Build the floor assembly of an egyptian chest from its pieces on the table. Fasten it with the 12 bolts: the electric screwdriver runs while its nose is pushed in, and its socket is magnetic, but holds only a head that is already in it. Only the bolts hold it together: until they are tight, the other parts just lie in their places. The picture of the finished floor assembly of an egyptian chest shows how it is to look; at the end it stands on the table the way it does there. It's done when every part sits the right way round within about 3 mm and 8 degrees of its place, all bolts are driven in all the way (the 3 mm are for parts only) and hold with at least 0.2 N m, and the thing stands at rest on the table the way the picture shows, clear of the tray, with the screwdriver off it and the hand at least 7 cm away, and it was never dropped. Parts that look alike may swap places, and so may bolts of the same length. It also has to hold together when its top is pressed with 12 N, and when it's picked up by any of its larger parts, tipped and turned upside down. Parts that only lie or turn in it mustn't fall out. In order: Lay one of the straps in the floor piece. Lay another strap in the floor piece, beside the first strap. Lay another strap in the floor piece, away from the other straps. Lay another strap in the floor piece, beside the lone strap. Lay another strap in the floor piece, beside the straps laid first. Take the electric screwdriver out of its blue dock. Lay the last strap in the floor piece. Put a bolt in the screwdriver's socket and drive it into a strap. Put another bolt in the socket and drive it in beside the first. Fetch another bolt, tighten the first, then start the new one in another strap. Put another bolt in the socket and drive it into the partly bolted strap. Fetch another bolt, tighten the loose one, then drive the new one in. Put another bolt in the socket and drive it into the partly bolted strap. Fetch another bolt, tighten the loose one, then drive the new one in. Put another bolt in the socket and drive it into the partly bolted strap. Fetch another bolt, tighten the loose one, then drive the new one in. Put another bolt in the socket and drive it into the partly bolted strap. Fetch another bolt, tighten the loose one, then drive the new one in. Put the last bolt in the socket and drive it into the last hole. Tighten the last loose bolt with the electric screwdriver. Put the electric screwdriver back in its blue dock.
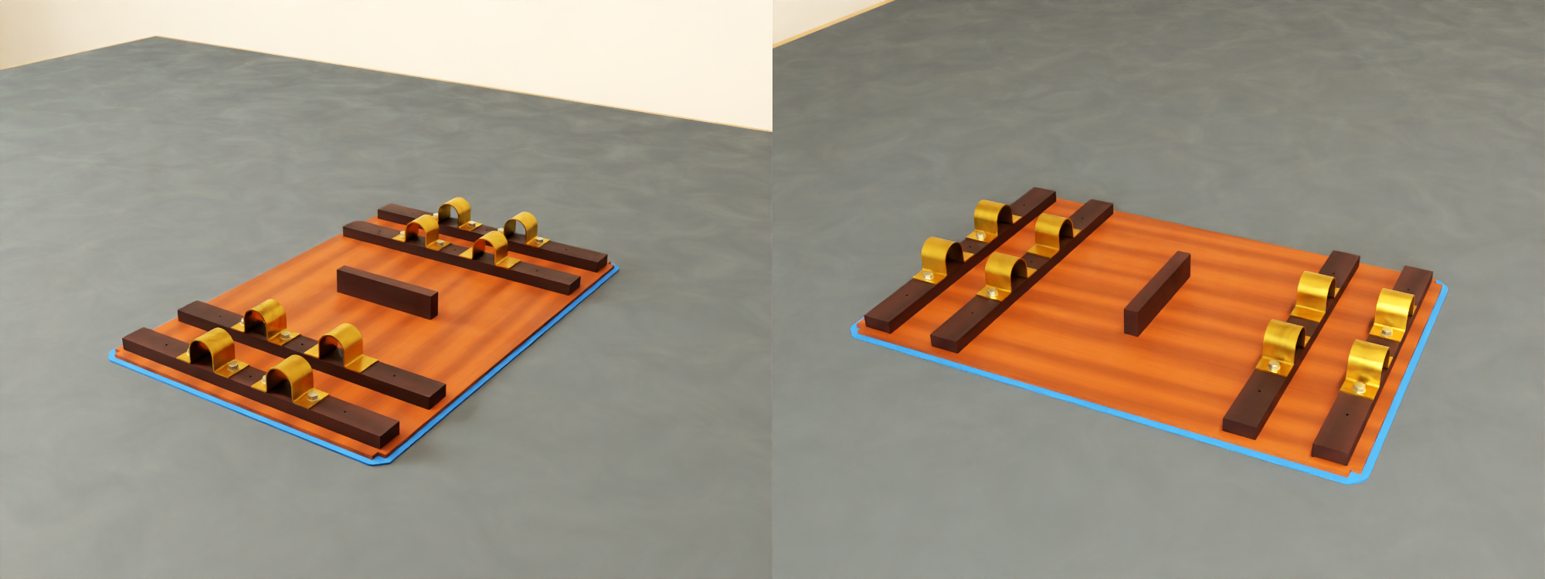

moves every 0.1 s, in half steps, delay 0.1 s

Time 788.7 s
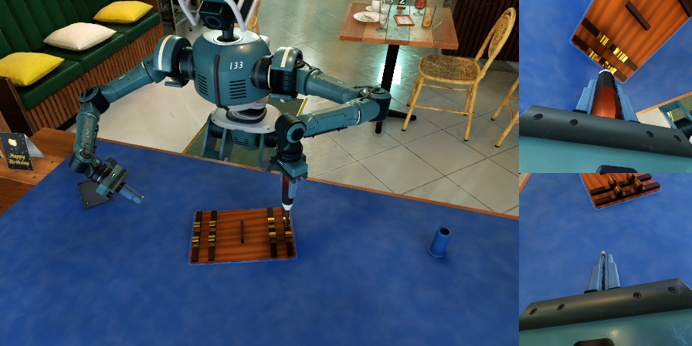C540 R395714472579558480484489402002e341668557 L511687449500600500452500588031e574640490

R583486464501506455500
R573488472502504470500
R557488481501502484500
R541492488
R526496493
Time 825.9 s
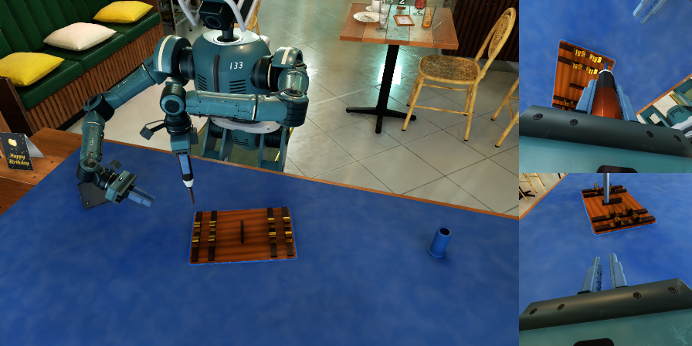C540 R397711469582554481496473404015e343670554 L445671458500600499484501599031e520630469

R402514529471458559500 L594508478
R400510529476454558500 L594508478
R400508529480452557500 L592506480
R401508527484448556500e489462504 L592506480
R398510528489446555500 L592506478
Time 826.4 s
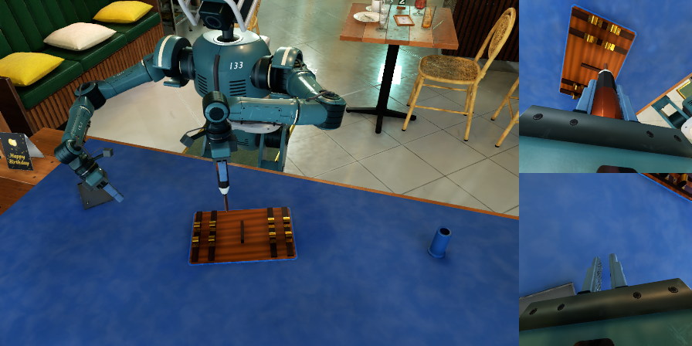C540 R373713476551585490547462420015e340662556 L468673453500600499484501599031e540633471

R396508528495444552500 L594506478e576504530
R403508527500446549500 L594506478
R422510523502456539500 L594506478
R443516517504466529500 L592508478
R467520510503480517500 L582508480
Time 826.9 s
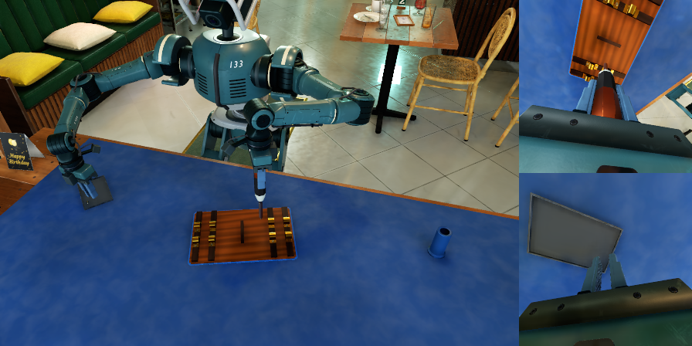C540 R347715482510600501590492457015e338655557 L494676447500600500484500599031e560636480

R487522503501492506500 L571512484
R496518501502498502500 L551518488
R500512500 L532524492
L515526497
L502524500
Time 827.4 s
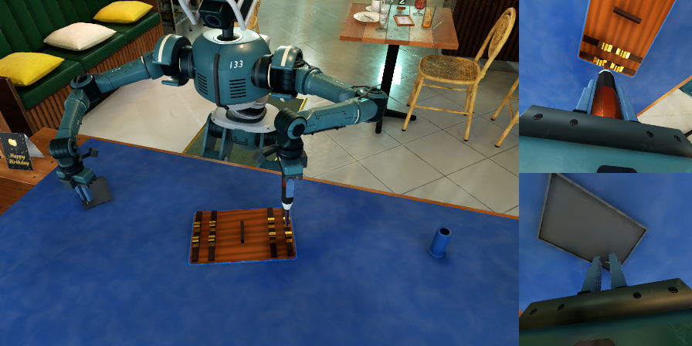C540 R343720483501600503594500467015e338656557 L511681443500600499484501599031e571639487

L498516502
L500508500
L500502500
hold
hold
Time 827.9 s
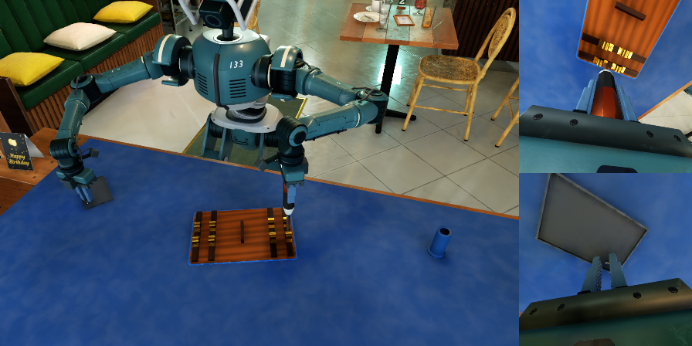C540 R343720484501600503594500466015e338656557 L512685443500600499484501599031e571640488

R500500500
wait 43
L500498500
L500500500
L500502500
L500502500
L500502500
L500502502
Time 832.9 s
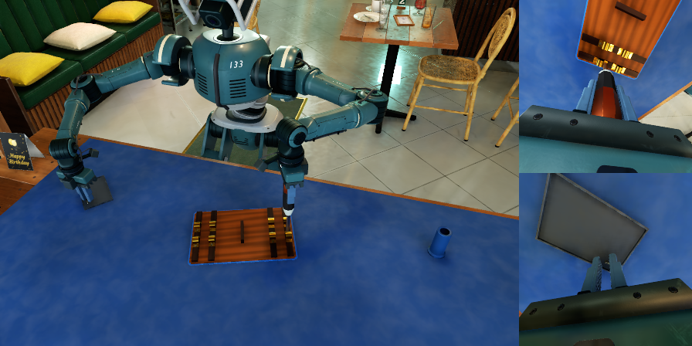C540 R343720483501600503594500466015e338656556 L511686443500600499484501599031e571641488

L500502502
L500502500
hold
L500500500
L500502500
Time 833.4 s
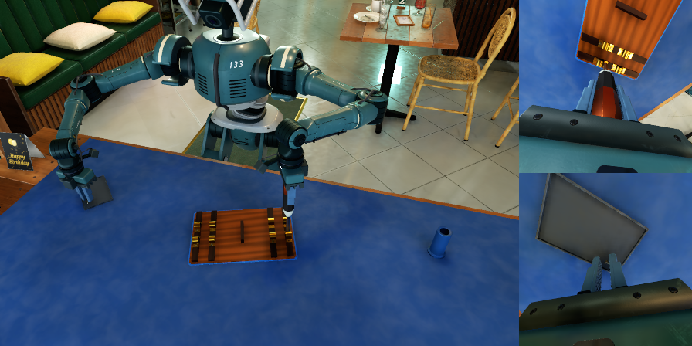C540 R343720484501600503594500466015e338656556 L511687443500600499484501599031e571641488

hold
L500498500
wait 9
R500504500
R502508500
R502508500
R500508500
R500508500
